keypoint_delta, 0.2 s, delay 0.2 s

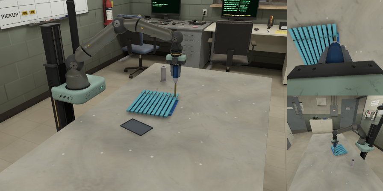R 187 546 1469, 2 100 0, 94 -2 -33, 33. Base. Camera 725, -1 42 91, 100 2 0

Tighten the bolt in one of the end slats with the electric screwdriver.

R507500498505499497485501505
